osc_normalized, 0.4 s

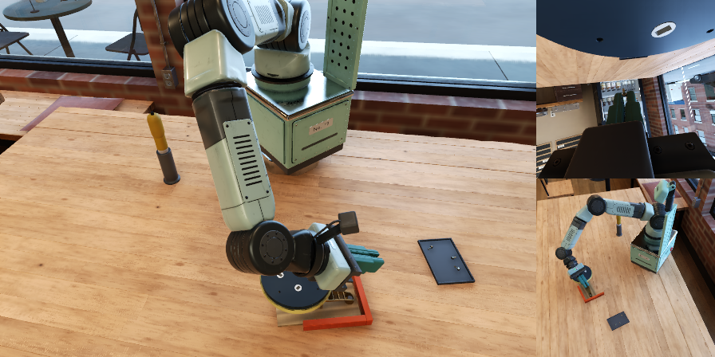R 177 479 161, -82 25 -52, -29 -96 0, 6. Camera 496 680 667, -39 -63 -67, -83 55 -4

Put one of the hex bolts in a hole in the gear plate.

[0.417, -0.165, 0.097, 0.147, 0.350, -0.230, 0.93]
